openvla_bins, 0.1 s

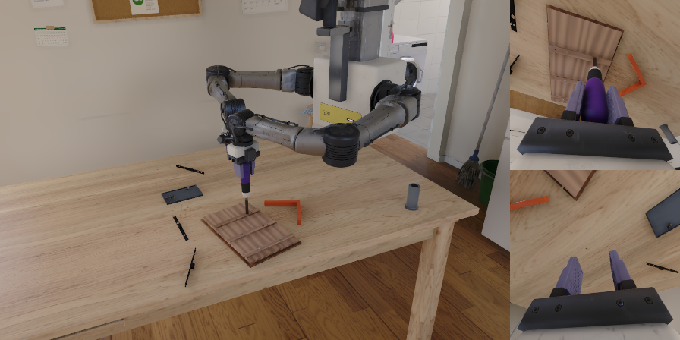R -68 -63 1503, 5 90 43, -100 1 8, 46. L -35 5 1331, 3 90 44, 79 -29 54, 34. Base. Camera 763, -4 -90 -43

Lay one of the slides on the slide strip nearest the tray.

128 128 128 128 128 128 124 128 127 128 128 128 128 4 128 128 128
